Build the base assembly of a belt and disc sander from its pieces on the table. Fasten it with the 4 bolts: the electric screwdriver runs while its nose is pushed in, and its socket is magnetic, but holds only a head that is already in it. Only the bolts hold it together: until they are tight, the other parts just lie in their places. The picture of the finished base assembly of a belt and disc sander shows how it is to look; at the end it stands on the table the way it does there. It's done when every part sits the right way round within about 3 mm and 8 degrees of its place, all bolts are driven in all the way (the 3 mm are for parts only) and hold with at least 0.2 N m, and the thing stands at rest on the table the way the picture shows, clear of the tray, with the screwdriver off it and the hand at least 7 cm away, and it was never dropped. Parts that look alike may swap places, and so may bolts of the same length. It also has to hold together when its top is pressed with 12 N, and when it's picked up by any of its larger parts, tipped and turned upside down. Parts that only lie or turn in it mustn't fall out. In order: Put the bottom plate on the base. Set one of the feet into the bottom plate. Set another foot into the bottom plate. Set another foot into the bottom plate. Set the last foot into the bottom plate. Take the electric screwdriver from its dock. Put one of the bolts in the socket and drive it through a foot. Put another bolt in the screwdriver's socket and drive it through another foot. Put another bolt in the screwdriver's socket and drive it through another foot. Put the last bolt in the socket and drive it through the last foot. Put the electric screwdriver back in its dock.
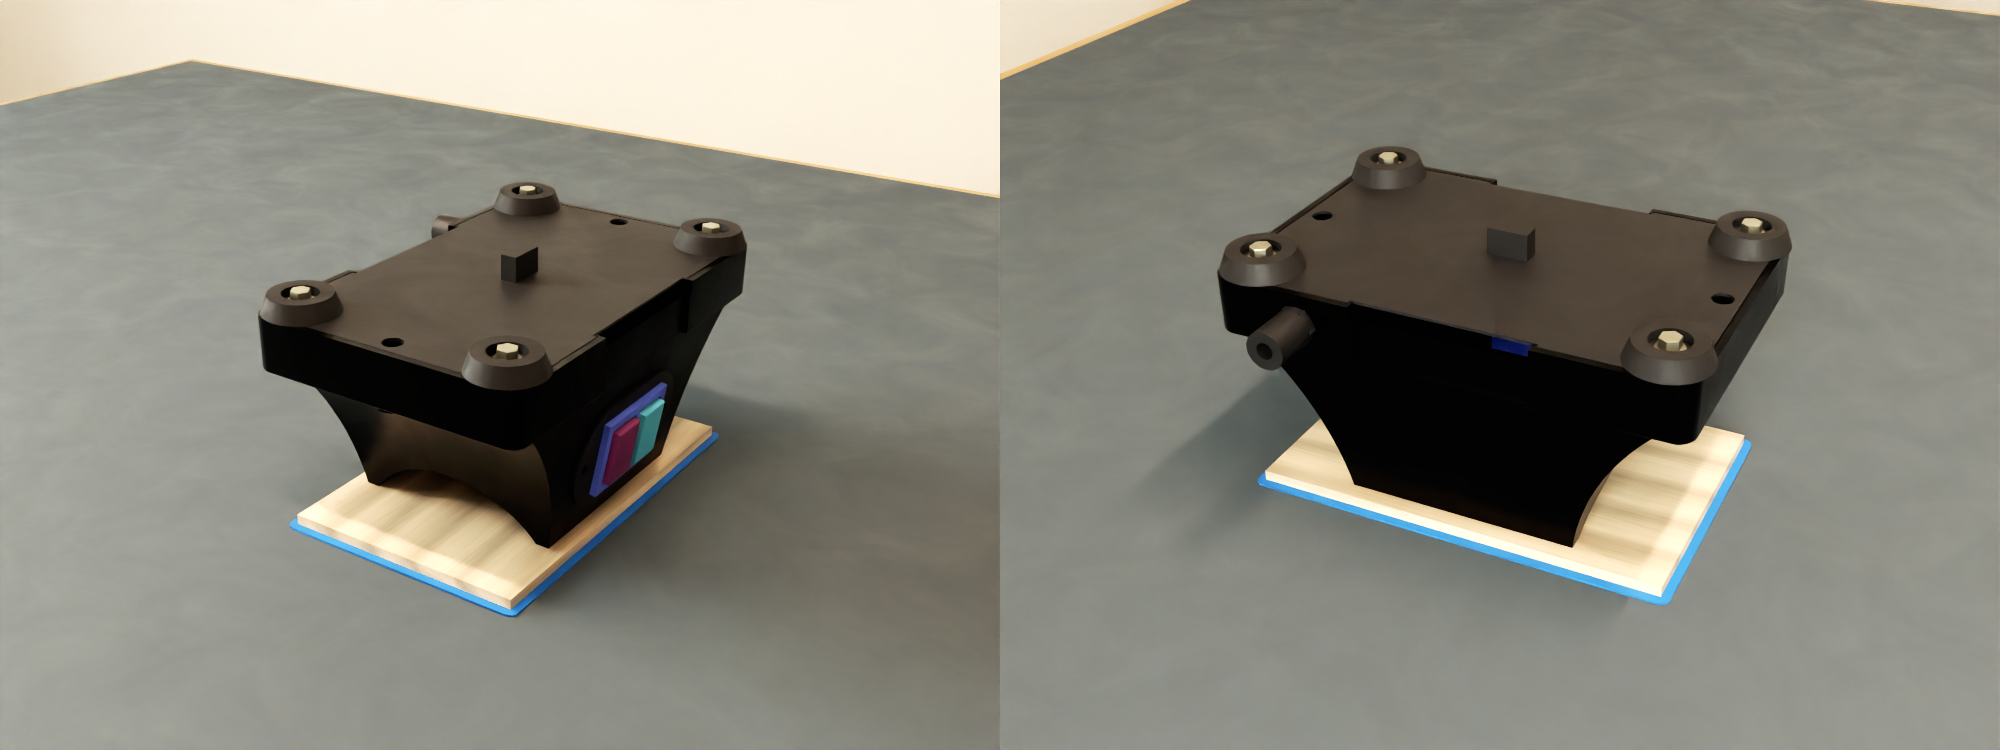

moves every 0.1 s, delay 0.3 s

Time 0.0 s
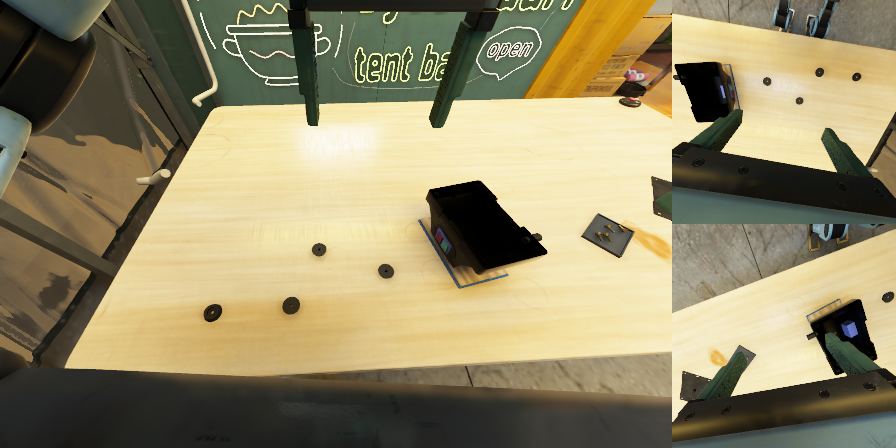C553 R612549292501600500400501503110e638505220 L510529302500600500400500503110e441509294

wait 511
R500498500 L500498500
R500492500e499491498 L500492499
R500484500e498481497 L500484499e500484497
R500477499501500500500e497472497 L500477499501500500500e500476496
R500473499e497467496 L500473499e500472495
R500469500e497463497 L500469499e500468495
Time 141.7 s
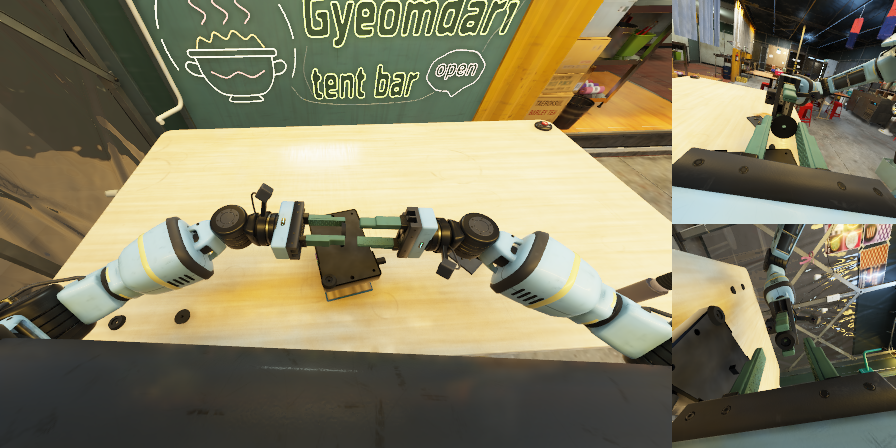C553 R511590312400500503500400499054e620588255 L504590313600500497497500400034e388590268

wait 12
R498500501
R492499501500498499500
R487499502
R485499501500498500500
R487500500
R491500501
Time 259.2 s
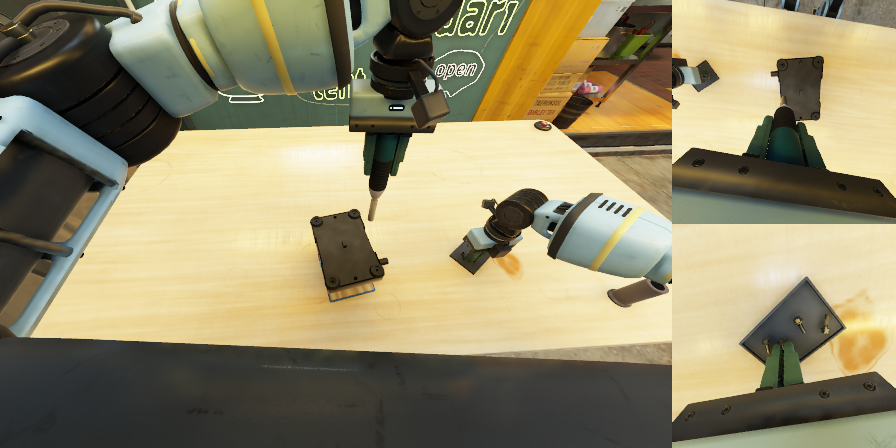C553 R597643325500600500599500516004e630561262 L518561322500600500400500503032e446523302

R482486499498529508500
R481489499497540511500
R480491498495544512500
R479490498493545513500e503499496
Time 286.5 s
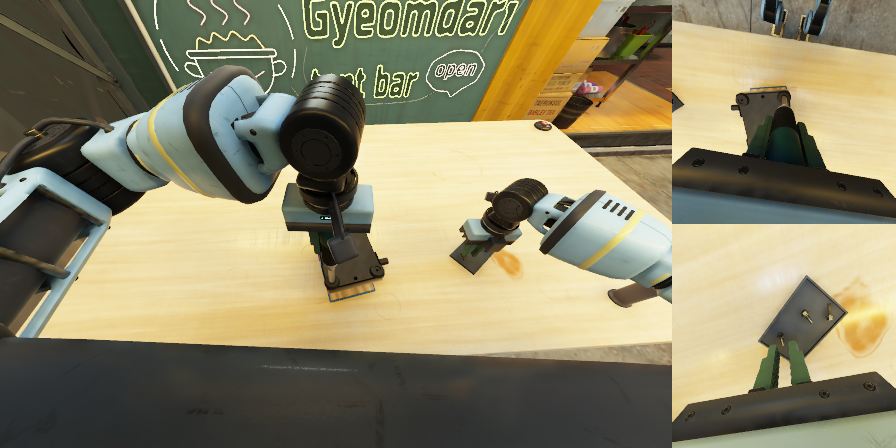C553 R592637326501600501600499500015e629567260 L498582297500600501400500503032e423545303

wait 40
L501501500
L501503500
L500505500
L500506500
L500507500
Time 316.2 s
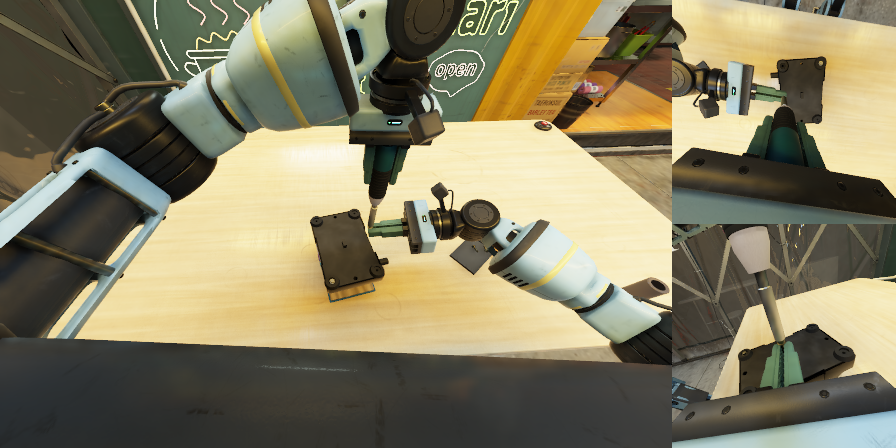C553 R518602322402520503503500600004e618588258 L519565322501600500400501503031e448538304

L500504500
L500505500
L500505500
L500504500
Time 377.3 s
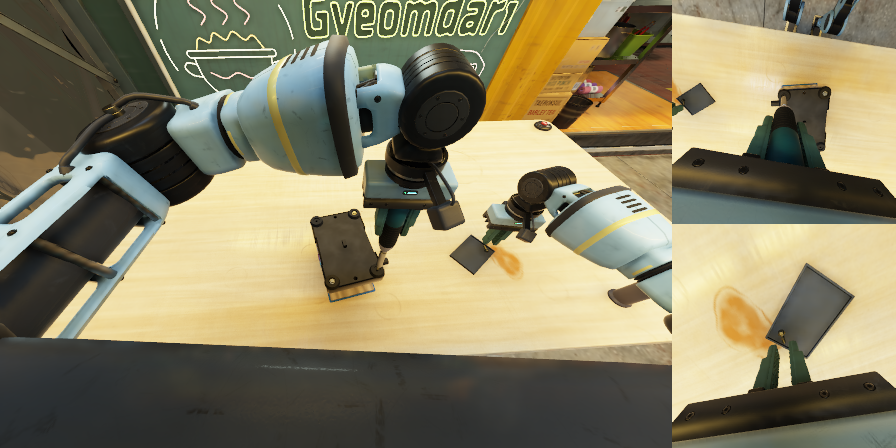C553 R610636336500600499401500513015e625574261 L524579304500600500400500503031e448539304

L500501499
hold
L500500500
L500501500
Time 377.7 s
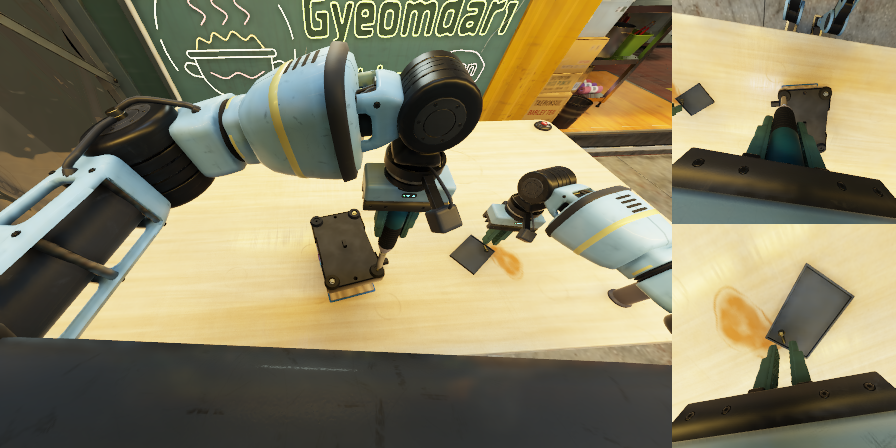C553 R610636336500600499401500513015e625574261 L523580304500600500400500503031e447540304

hold
L500500500
L500500500
L500501500
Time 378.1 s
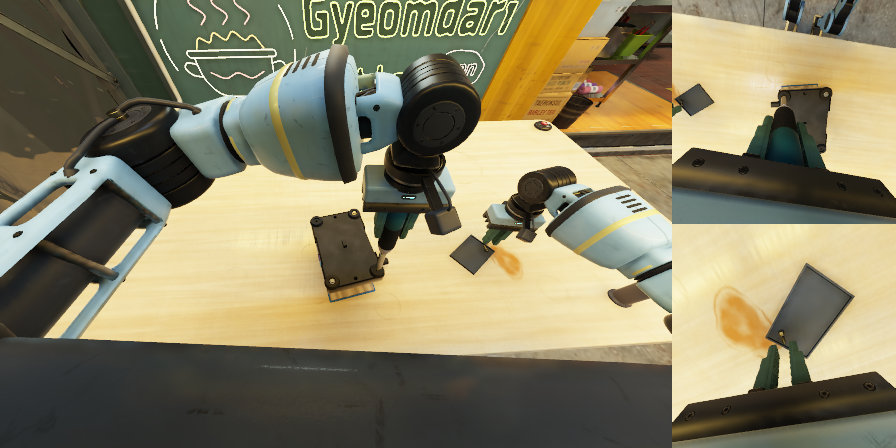C553 R610636336500600499401500513015e625574261 L524581304500600500400500503031e447540304

hold
L500500500
L500500500
L500501500
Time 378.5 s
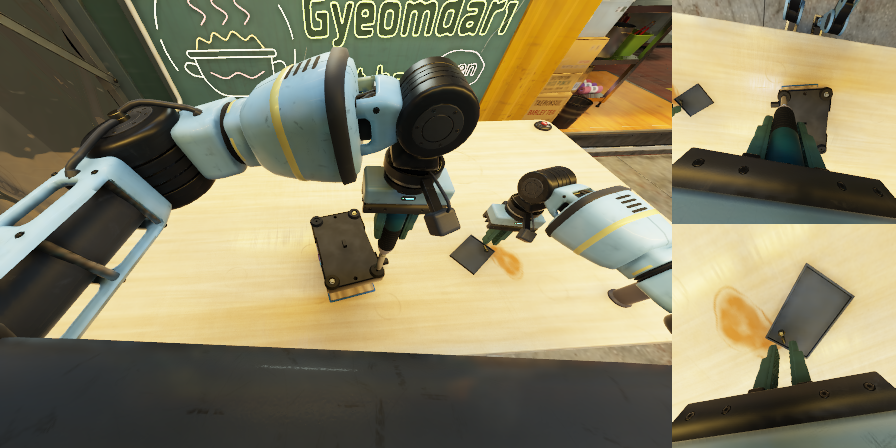C553 R610636336500600499401500513015e625574261 L524581304500600500400500503031e447541304

hold
L500500500
L500500500
hold
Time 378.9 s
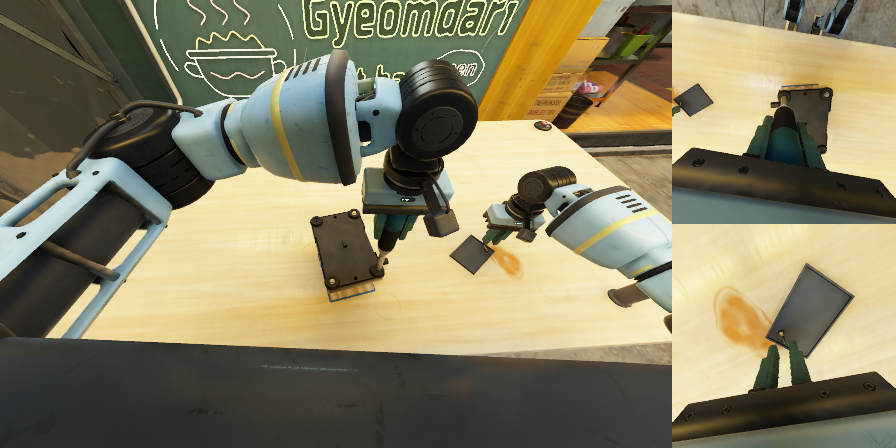C553 R610636336500600499401500513015e625574261 L524582304500600500400500503031e447541304

hold
hold
hold
Le510538496
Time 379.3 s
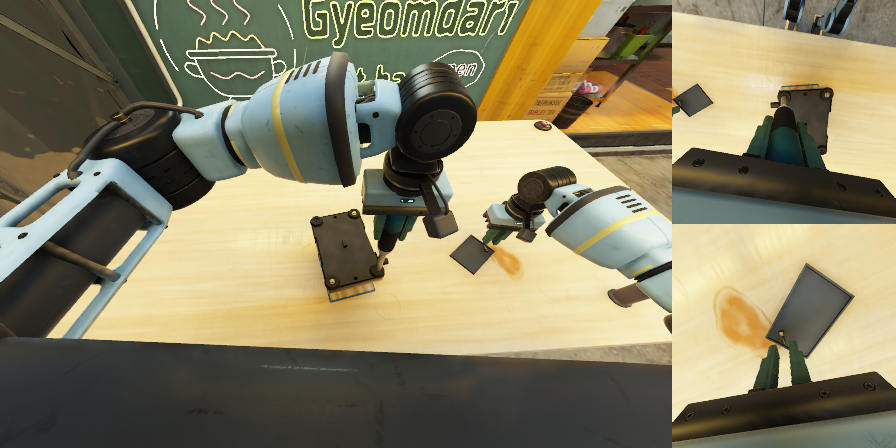C553 R610636336500600499401500513015e625574261 L524582304500600500400500503031e447541304

hold
L499502500
L500499500
hold
hold
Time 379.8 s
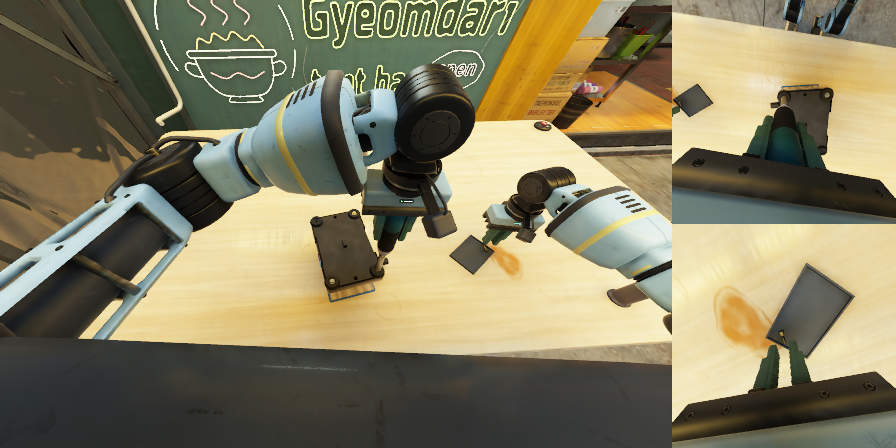C553 R610637336500600499401500513015e625574261 L523582304500600500400500503031e450551303

hold
hold
hold
hold
hold
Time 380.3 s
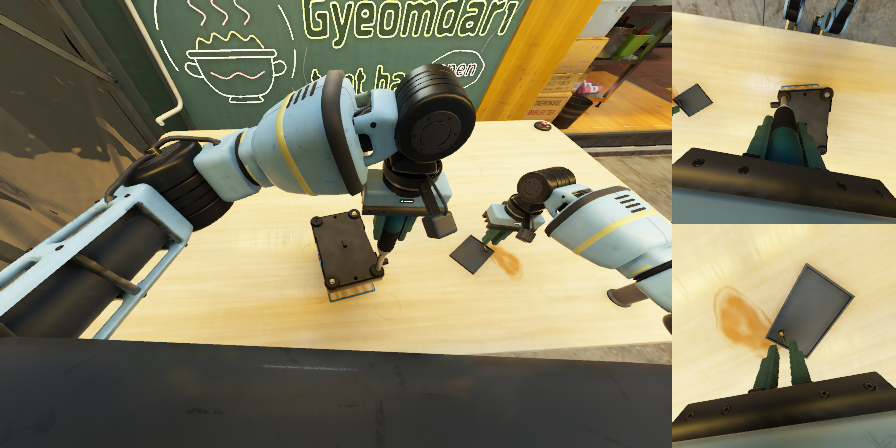C553 R610637336500600499401500513015e625574261 L523583304500600500400500503031e450551303

hold
hold
hold
hold
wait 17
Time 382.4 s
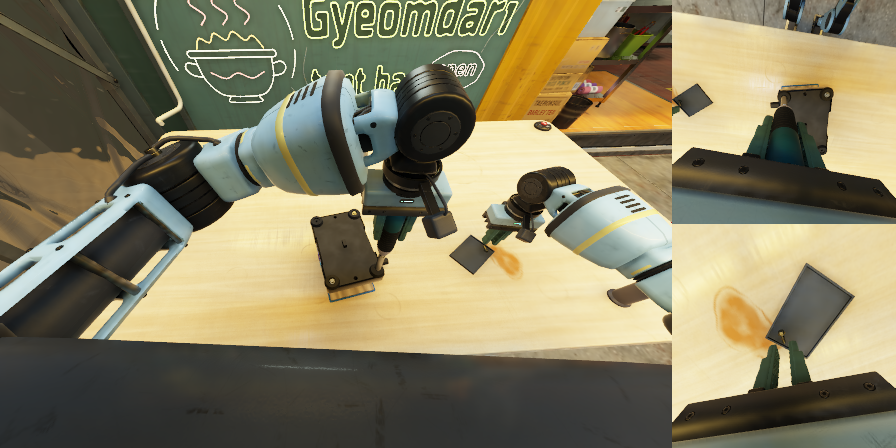C553 R610637336500600499401500513015e625574261 L523583304500600500400500503031e450551303

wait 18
L500500499
L500503499
L500505500
L500506500
L500507500
hold
hold
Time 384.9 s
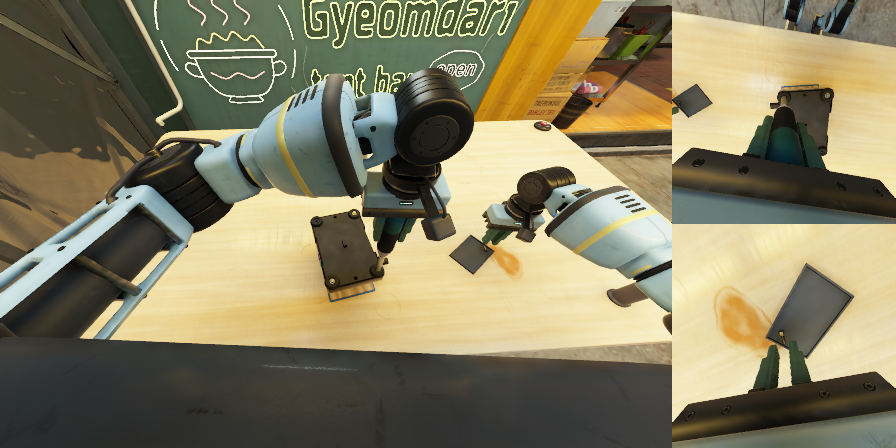C553 R610636336500600499401500513015e625574262 L524584304500600500400500503031e450552303

L500504500
L500505500
hold
L500505500
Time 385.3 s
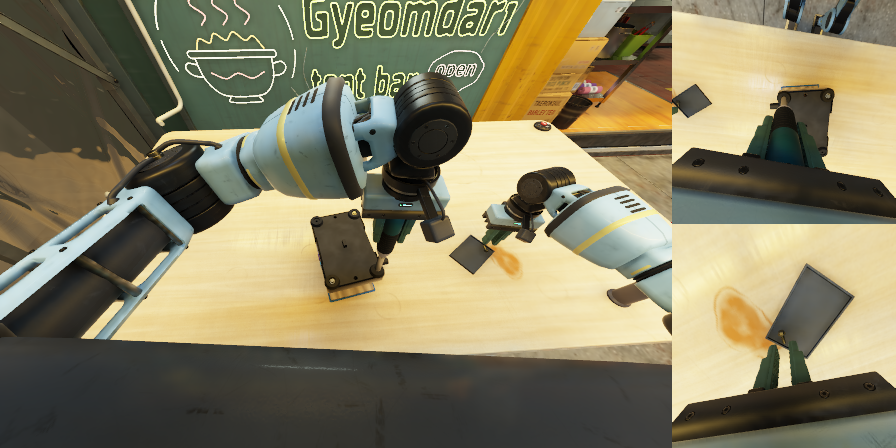C553 R610637336500600499401500513015e625574262 L524584304500600500400500503031e450552303

hold
L500505500
hold
L500505500
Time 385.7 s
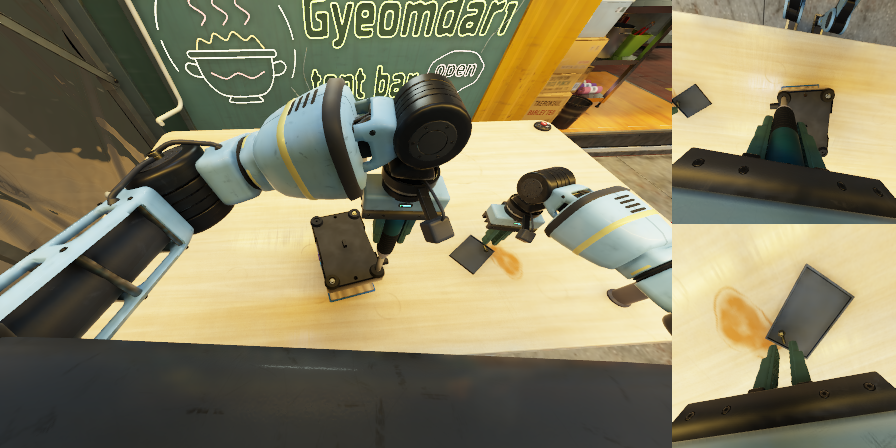C553 R610637336500600499401500513015e625574262 L524585304500600500400500503031e450552303

hold
L500505500
L500505500
L500505500
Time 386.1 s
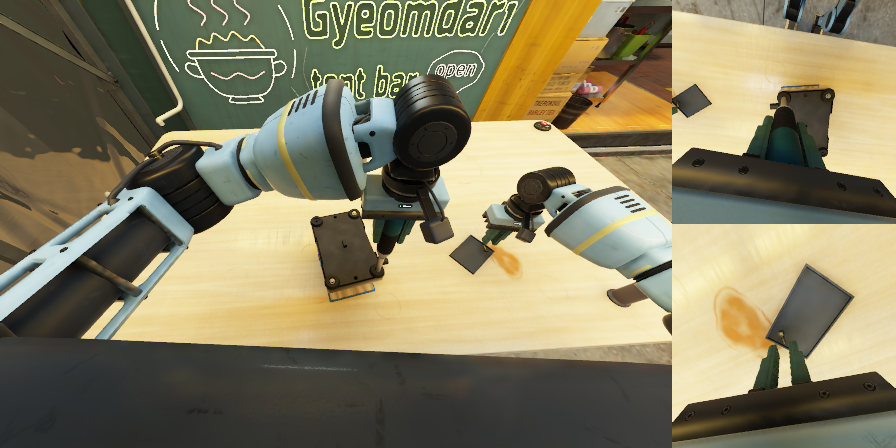C553 R610637336500600499401500513015e625574262 L524585304500600500400500503031e450553303

L500505500
L500505500
L500505500
L500505500
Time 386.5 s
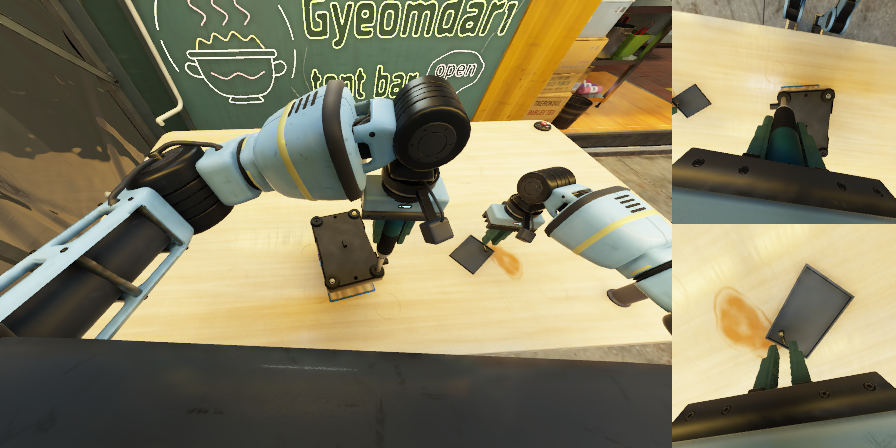C553 R610636336500600499401500513015e625574262 L524585304500600500400500503031e450553303

hold
L500505500
L500505500
L500505500
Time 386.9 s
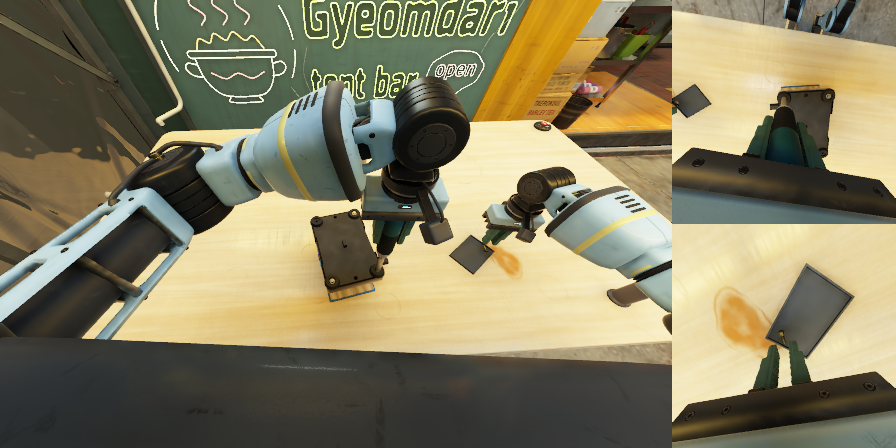C553 R610636336500600499401500513015e625574262 L523585304500600500400500503031e449553303

L500505500
L500505500
L500505500
L500505500
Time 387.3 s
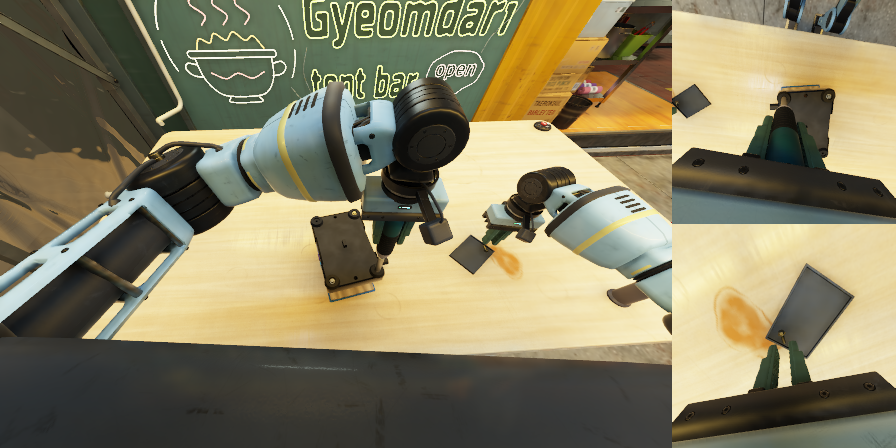C553 R610636336500600499401500513015e625574262 L524585304500600501400500503031e449553303

L500505500
L500505500
L500506500
hold
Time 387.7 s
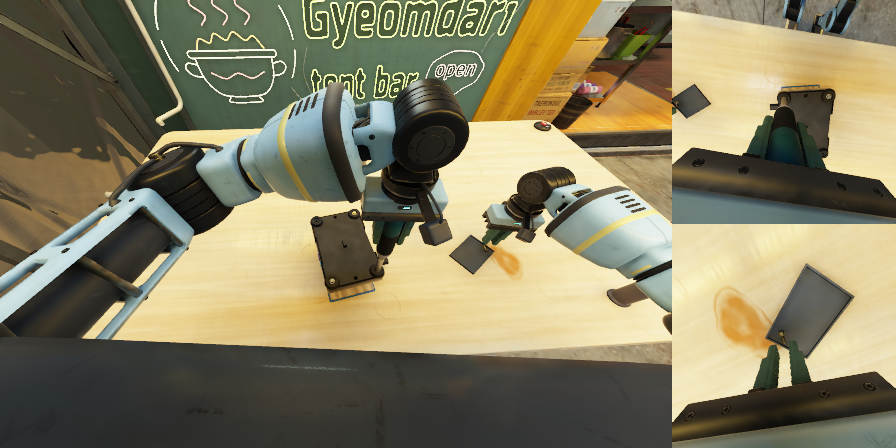C553 R610636336500600499401500513015e625574262 L523586304500600500400500503031e449553303

L500505500
hold
L500505500
hold
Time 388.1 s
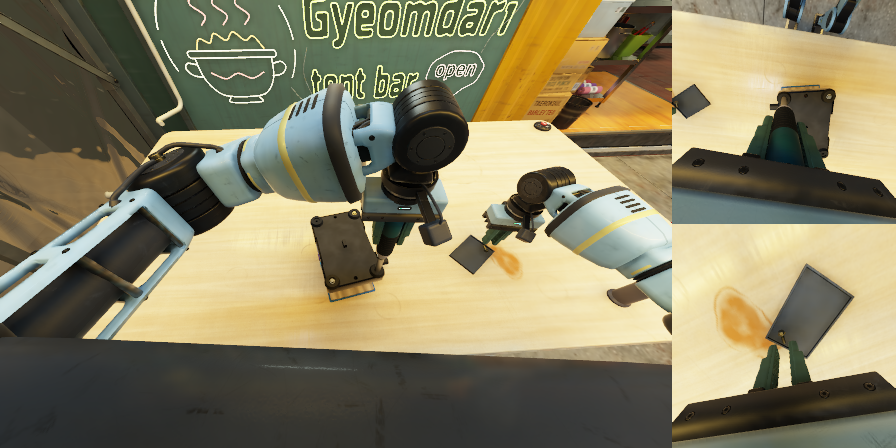C553 R610636336500600499401500513015e625574262 L523586304500600501400500503031e449553303

hold
L500506500
hold
L500505500
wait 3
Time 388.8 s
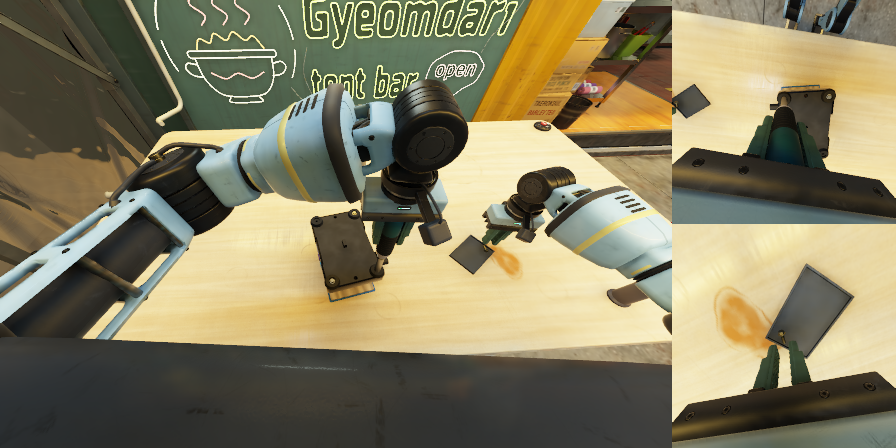C553 R610636336500600499401500513015e625574262 L523586304500600500400500503031e449553303

hold
hold
hold
hold
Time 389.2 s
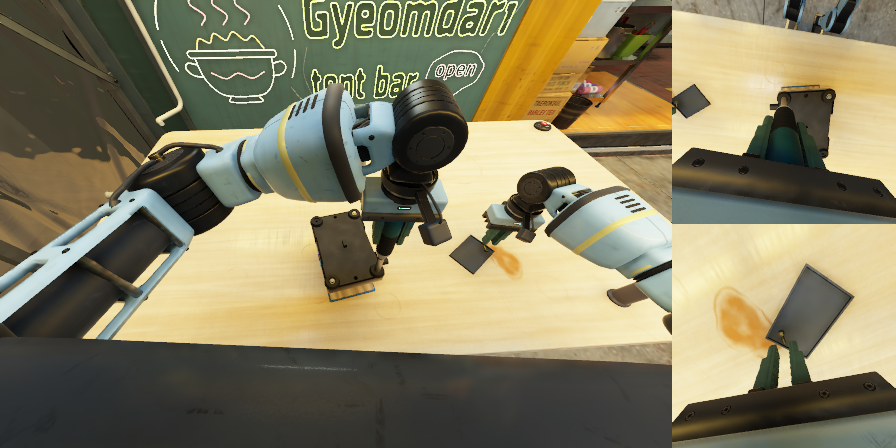C553 R610636336500600499401500513015e625574262 L523586304500600500400500503031e449553303

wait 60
R500501500500500500495 L500503500
R500506500501499500500 L500495501
R500510499502499499500 L499484505
R500509499501499499500 L497473513
R500505500 L494464522
R499505500 L493466527
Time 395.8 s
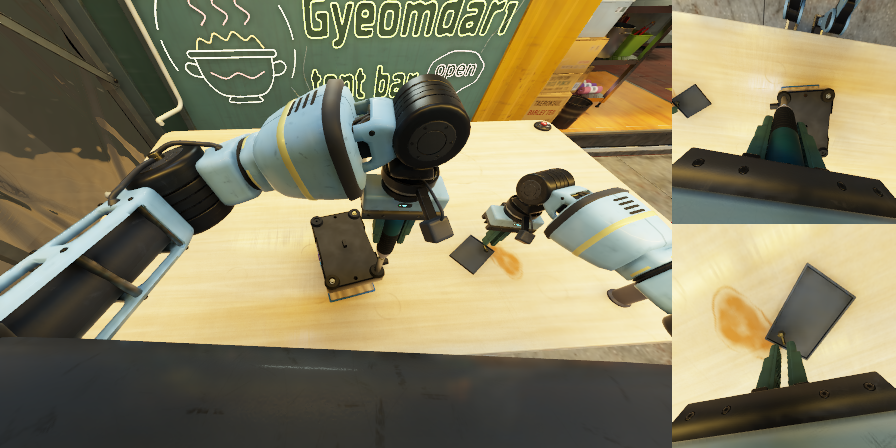C553 R610639336501600500401501512010e625575260 L523583305500600499400500503031e450552303

R500506500 L493470528
R500505499 L494475525
R499504498 L495480520
R498503497 L496487513
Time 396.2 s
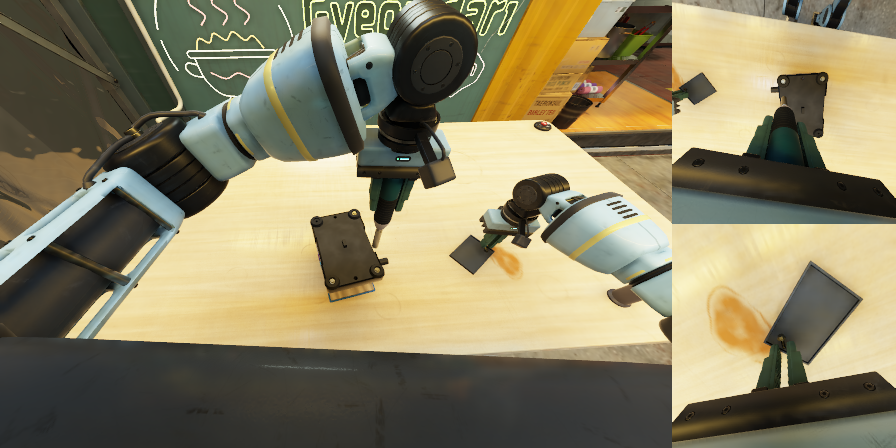C553 R610641336501600500401501512010e625576261 L521569316500600500400500503031e450543304

R497501497 L498492508
R497500497 L499496504
R497500496
R497500496
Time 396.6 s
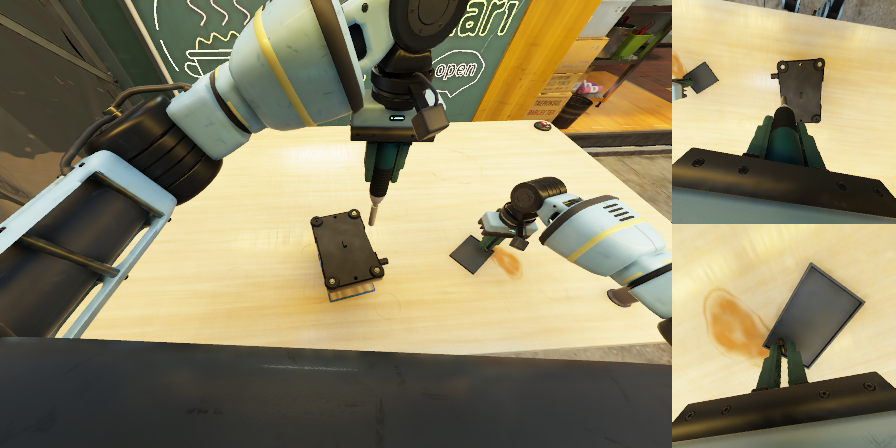C553 R609642335501600500401501512010e625576260 L519563322500600500400500503031e450539304

R497500496
R498500497
R499501498
hold
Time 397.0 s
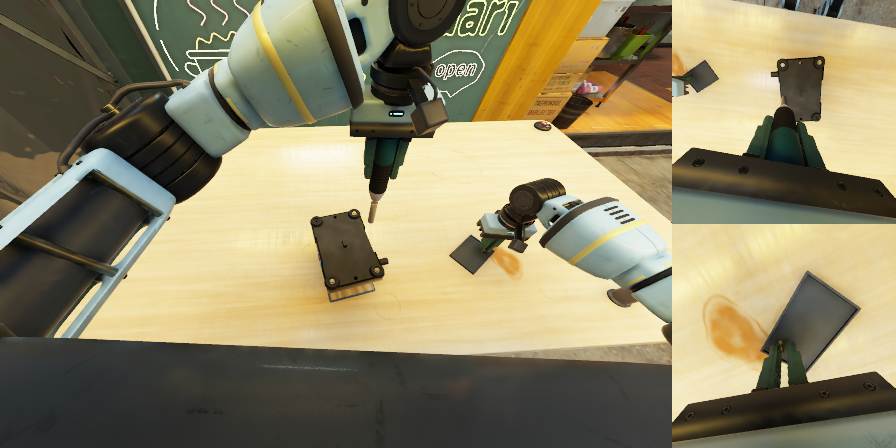C553 R608642333501600500401501512010e626576259 L519563322500600500400500503031e450538303

R500502500
R501503500
R500504500
hold
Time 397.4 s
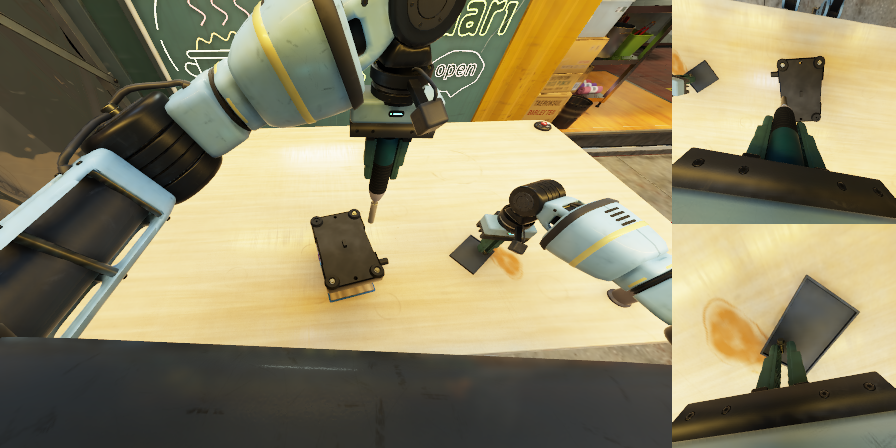C553 R608642333501600500401501512010e626576259 L519563322500600500400500503031e450538303

R500501500500500500490
hold
hold
hold
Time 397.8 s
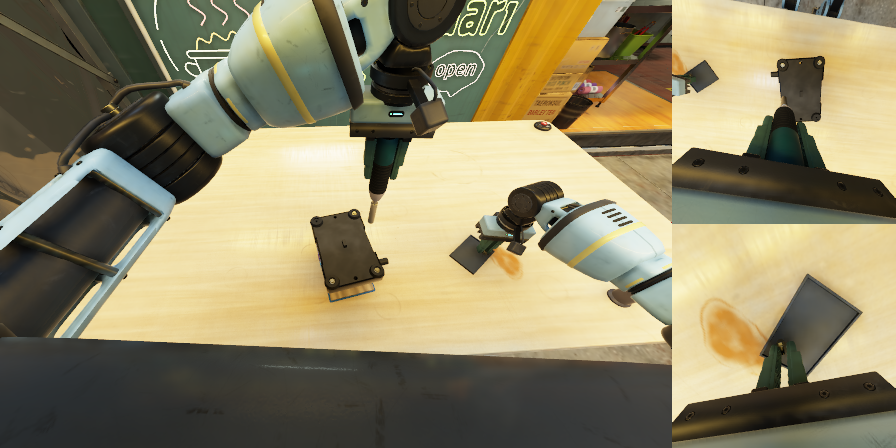C553 R608643333501600500401501512006e626577259 L519563322500600500400500503031e450538303

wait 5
Re484532493 Le504507500
hold
hold
hold
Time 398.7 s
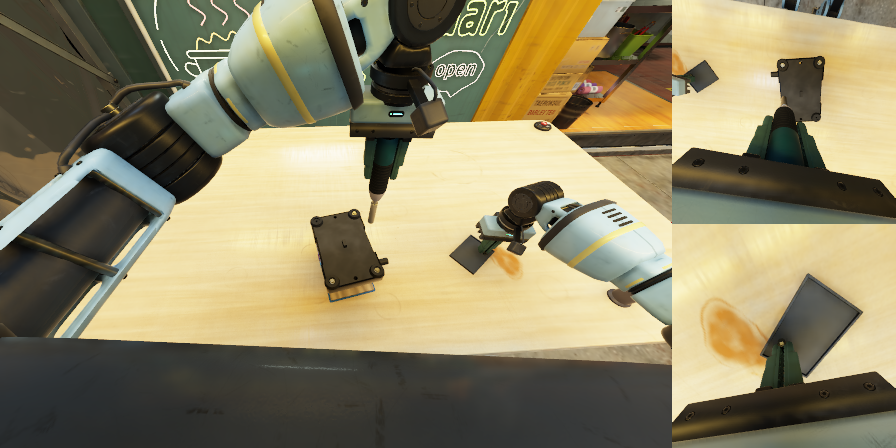C553 R607643333501600501401501511004e624580258 L519563322500600500400500503031e450539303

hold
hold
hold
hold
hold
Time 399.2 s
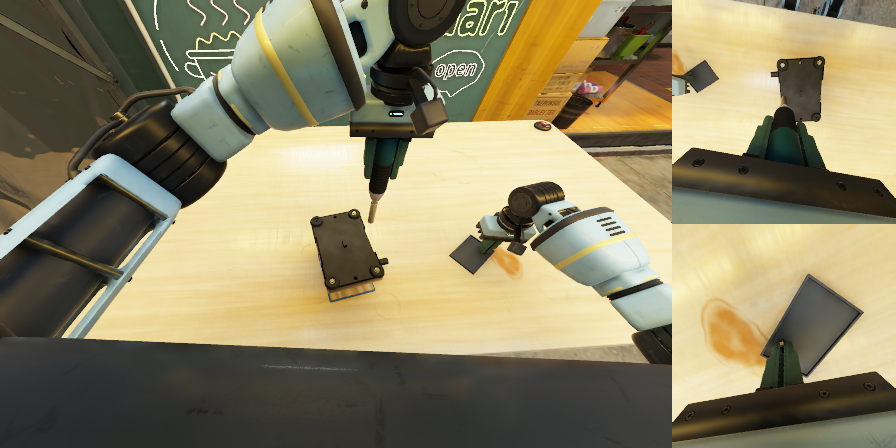C553 R608643333501600500401501512004e622585257 L519563322500600500400500503031e451540303

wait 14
R500499500
R498491500
R496481499
R484476498500506506500
R468475496499513513500
R457477494498520518500
R452479493496524523500
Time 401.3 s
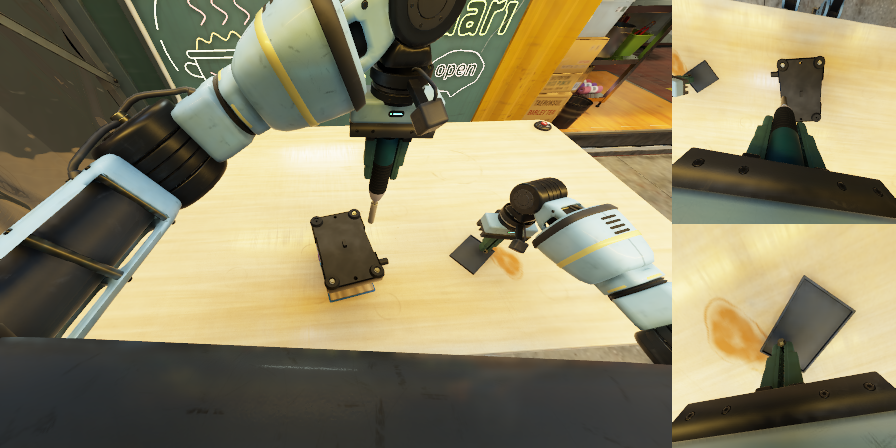C553 R607639333501600500401501512004e622584257 L519563322500600500400500503031e451540303

R451482492493526526500
R451483493491526526500
R451482493489525526500e491516493
R451481494487523527500
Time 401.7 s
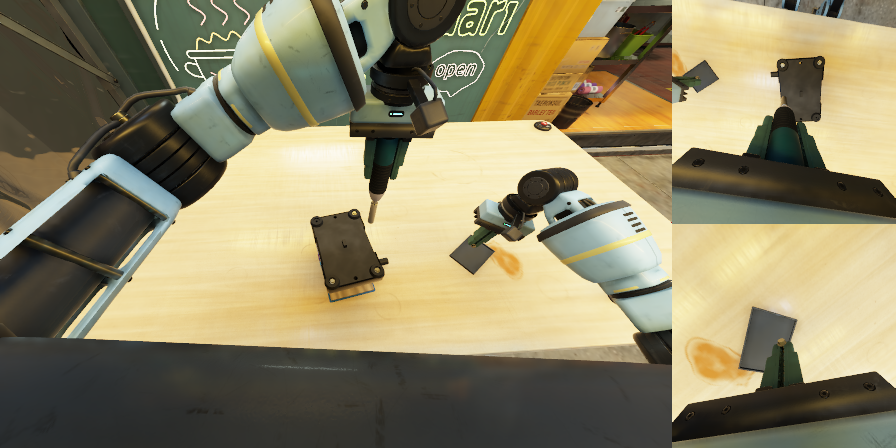C553 R590629331476597501410478538004e621586255 L519563322500600500400500503031e451540303

R452480494484522527500
R453480492482521526500
R454479492480519526500
R454478493479516527500
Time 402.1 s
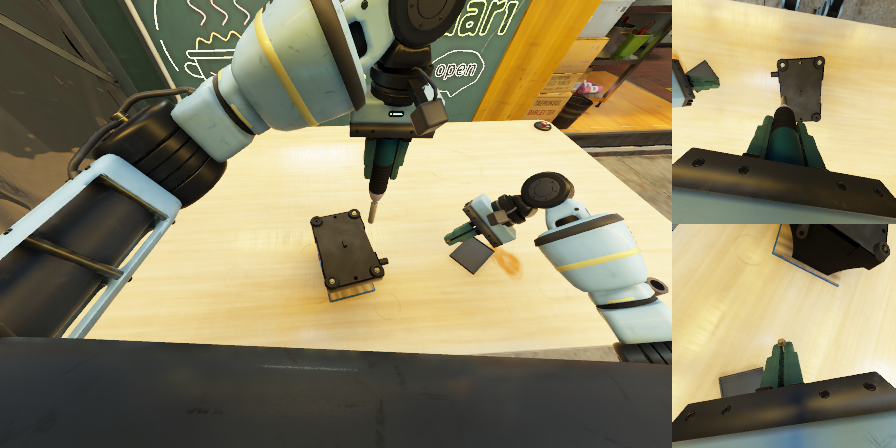C553 R567620327438578502449457575004e615596252 L519563322500600500400500503031e451540303

R455478494478514527500
R456479494477512526500
R460482495479508522500
R466485496483505518500
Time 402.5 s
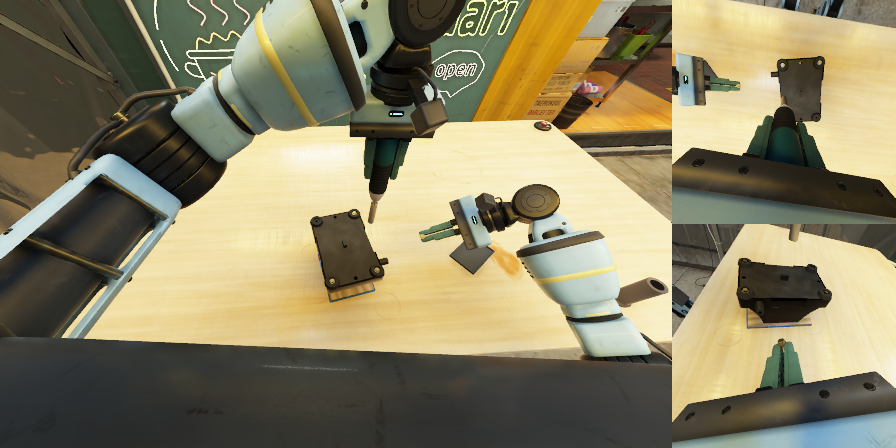C553 R549612325415553503483468593004e609603249 L519563322500600500400500503031e451540303

R472490497490503511500
R476494498
R477496499
R478497500500500500500
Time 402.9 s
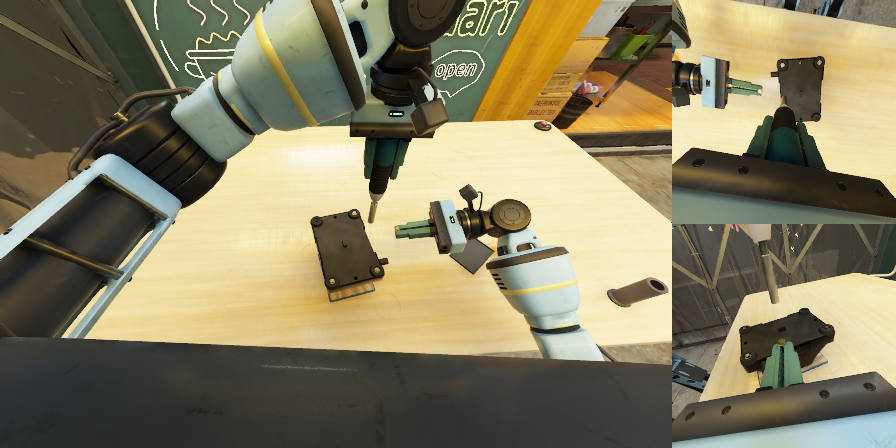C553 R531604322402522503503498600004e597611247 L519563322500600500400500503031e451540303

R481498500
R485499500
R491499500
hold
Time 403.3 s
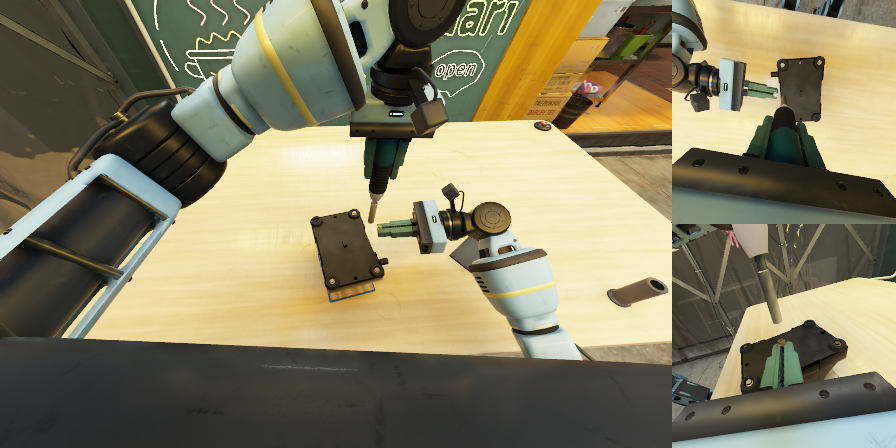C553 R522603322402520504504500600004e594612248 L519563322500600500400500503031e451540303

hold
hold
hold
hold
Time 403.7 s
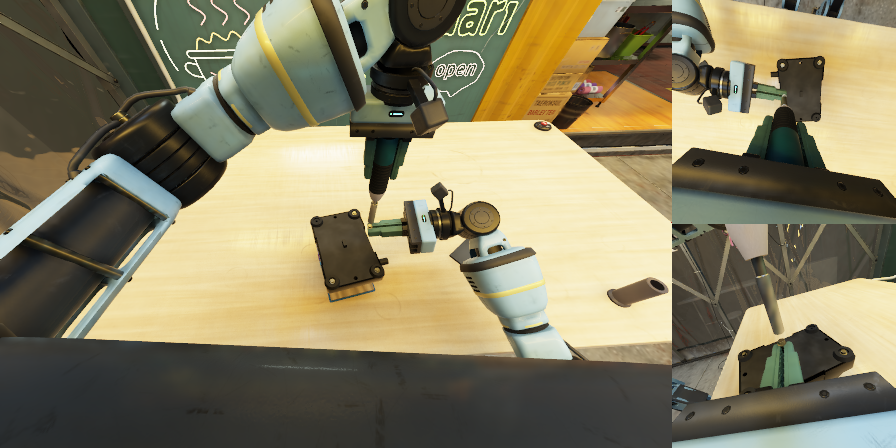C553 R518602322402520504504500600004e592613249 L519563322500600500400500503031e451540303

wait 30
L500500500
L500502500
L500505499
L500505499
L500503500
L500501500
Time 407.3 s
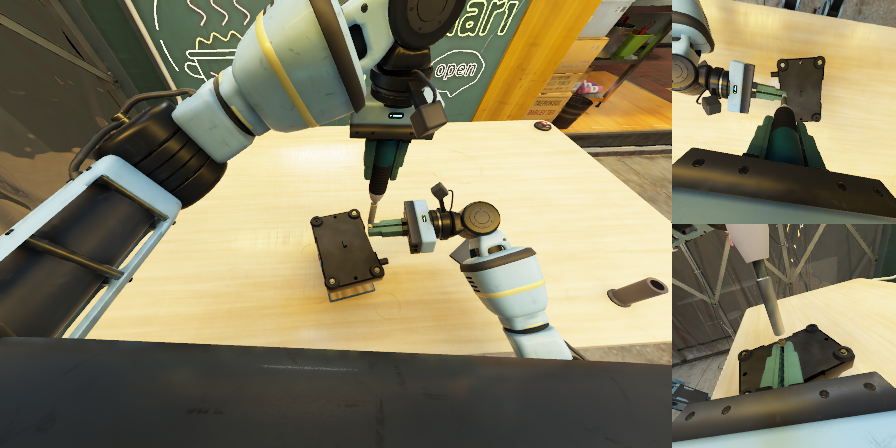C553 R518602322402520504504500600004e592613249 L519564322500600500400500503031e450541303

L500501500
L499502500
L499502500
L500503500
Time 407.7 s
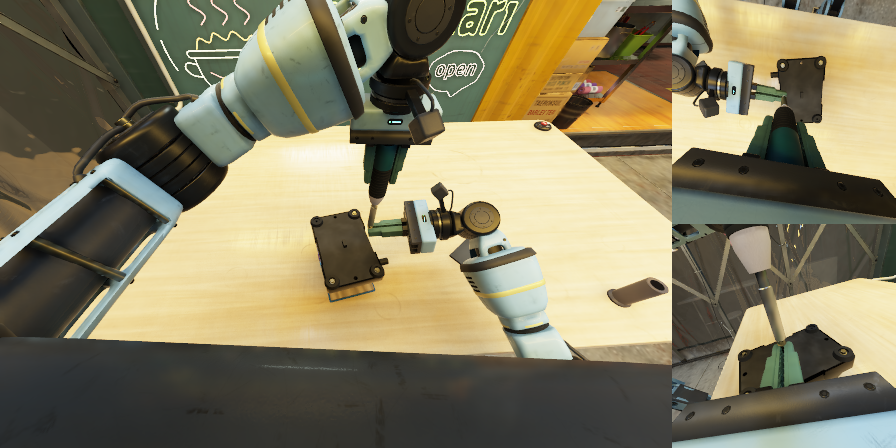C553 R518602322402520504504500600004e592613249 L519566322500600500400500503031e450541303

L500503499
L500504499
L500504500
L500504500
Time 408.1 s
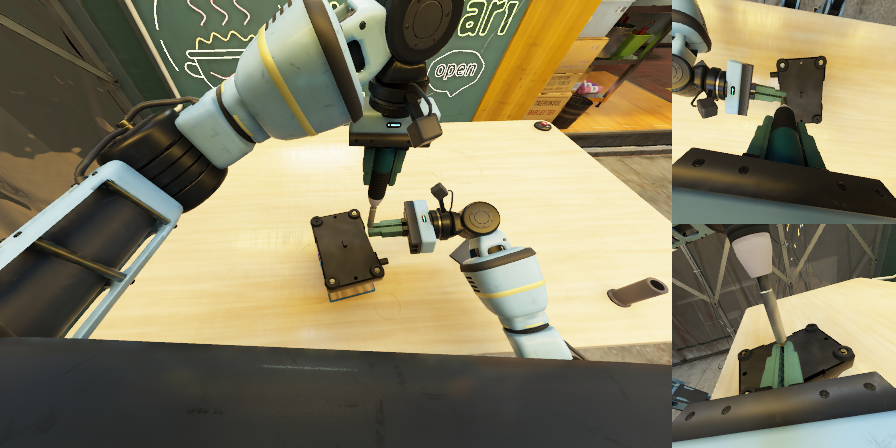C553 R518603322402521504504500600004e592613249 L519567322500600500400500503031e450542303

hold
hold
hold
hold
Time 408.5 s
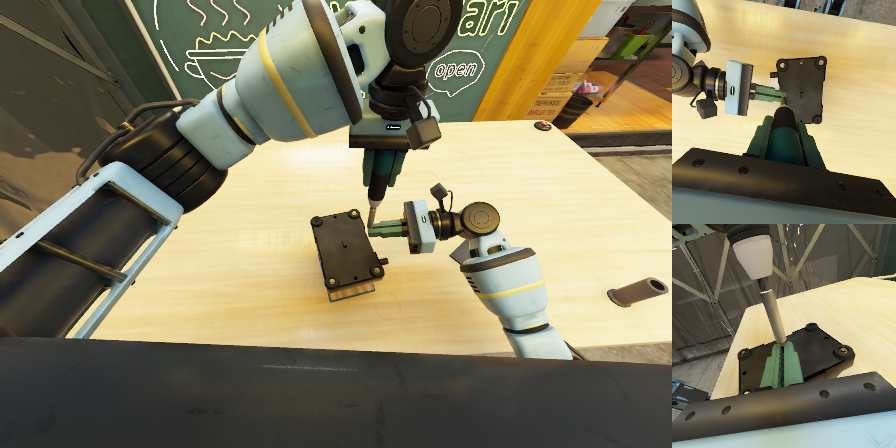C553 R518603322402521504504500600004e592613248 L519567322500600500400500503031e450543303

hold
hold
hold
Le502507499
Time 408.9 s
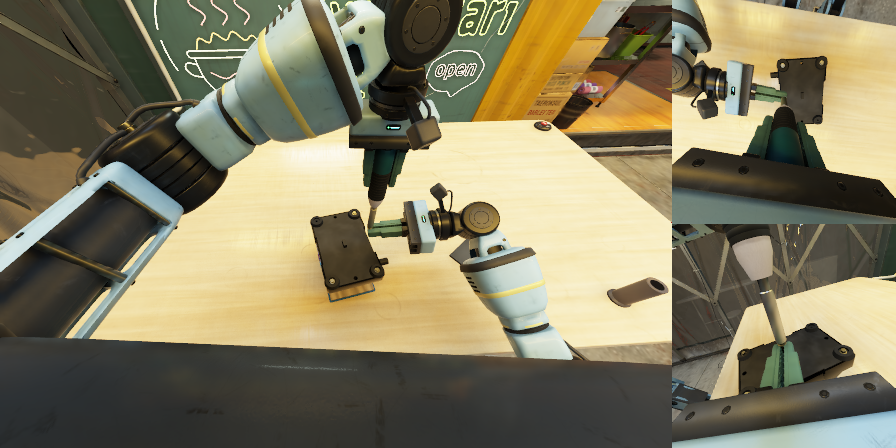C553 R518603322402521504504500600004e592613249 L519567322501600500400501503031e450543303

hold
hold
hold
hold
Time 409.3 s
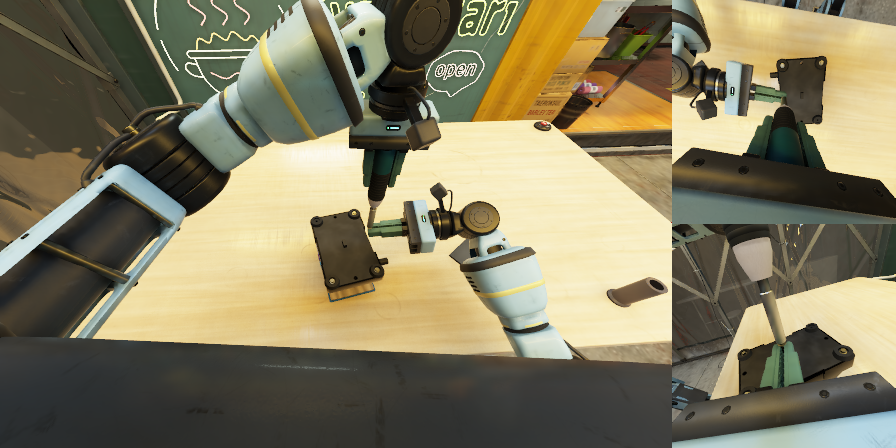C553 R518603322402520504504499600004e592613249 L519568322500600500400500503031e450544304

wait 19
R500499500500500500518
hold
hold
hold
R503501499
